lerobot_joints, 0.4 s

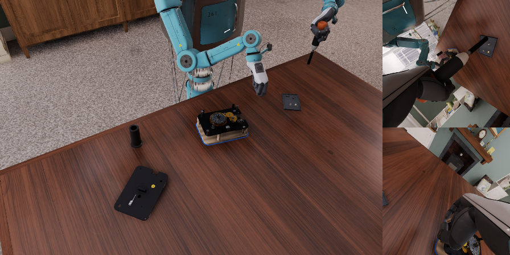R joints 41 3 -42 99 -5 -105 57, 516 -67 894, -4 2 -100, 94 -33 -4, 3, tips 18 33 106, 18 61 108, 6 43 74. L joints 47 71 -40 104 131 -44 -151, 540 258 1058, 88 -40 -26, 46 87 21, 0, tips 36 -64 103, 19 -34 74, 6 -34 73. Torso joints 309. Base. Camera 1191 -842 1698, -58 38 -72, 54 84 0
{"right_j1.pos": 41.2, "right_j2.pos": 2.8, "right_j3.pos": -41.6, "right_j4.pos": 99.5, "right_j5.pos": -5.1, "right_j6.pos": -105.2, "right_j7.pos": 56.7, "right_grip.pos": 4, "right_thumb_x.pos": 17.6, "right_thumb_y.pos": 33.3, "right_thumb_z.pos": 106.3, "right_index_x.pos": 18.1, "right_index_y.pos": 60.5, "right_index_z.pos": 108.0, "right_middle_x.pos": 6.3, "right_middle_y.pos": 43.1, "right_middle_z.pos": 73.8, "left_j1.pos": 46.8, "left_j2.pos": 70.6, "left_j3.pos": -40.3, "left_j4.pos": 104.0, "left_j5.pos": 131.2, "left_j6.pos": -43.7, "left_j7.pos": -151.0, "left_grip.pos": 0, "left_thumb_x.pos": 36.1, "left_thumb_y.pos": -64.0, "left_thumb_z.pos": 102.6, "left_index_x.pos": 19.5, "left_index_y.pos": -34.2, "left_index_z.pos": 74.3, "left_middle_x.pos": 5.7, "left_middle_y.pos": -34.0, "left_middle_z.pos": 72.6, "t1.pos": 308.8, "forward.pos": 0.0, "left.pos": 0.0, "turn_left.pos": 0.0}

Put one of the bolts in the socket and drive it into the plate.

{"right_j1.pos": 41.1, "right_j2.pos": 2.9, "right_j3.pos": -41.6, "right_j4.pos": 99.6, "right_j5.pos": -5.1, "right_j6.pos": -105.3, "right_j7.pos": 56.7, "right_grip.pos": 3, "right_thumb_x.pos": 17.7, "right_thumb_y.pos": 33.2, "right_thumb_z.pos": 106.3, "right_index_x.pos": 18.0, "right_index_y.pos": 60.4, "right_index_z.pos": 108.0, "right_middle_x.pos": 6.2, "right_middle_y.pos": 43.2, "right_middle_z.pos": 73.5, "left_j1.pos": 47.0, "left_j2.pos": 70.7, "left_j3.pos": -40.4, "left_j4.pos": 104.2, "left_j5.pos": 131.0, "left_j6.pos": -43.8, "left_j7.pos": -150.4, "left_grip.pos": 0, "left_thumb_x.pos": 33.5, "left_thumb_y.pos": -74.7, "left_thumb_z.pos": 95.4, "left_index_x.pos": 20.9, "left_index_y.pos": -44.4, "left_index_z.pos": 50.7, "left_middle_x.pos": 6.3, "left_middle_y.pos": -42.1, "left_middle_z.pos": 49.6, "t1.pos": 308.9, "forward.pos": 10.6, "left.pos": 113.3, "turn_left.pos": 0.0}
